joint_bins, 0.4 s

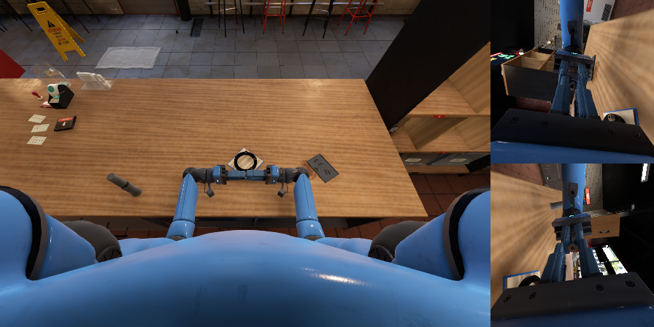R joints 4 -1 80 89 -94 -12, 410 -17 139, 0 100 0, 0 0 100, 25. L joints 3 -2 80 90 -93 -12, 409 11 140, 0 -100 0, 0 0 -100, 13. Torso joints 699. Base. Head 0 62. Camera 95 0 846, 47 0 -88, 0 -100 0

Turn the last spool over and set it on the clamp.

127 128 128 128 129 128 28 128 128 128 128 128 128 26 128 128 128 128 128 128
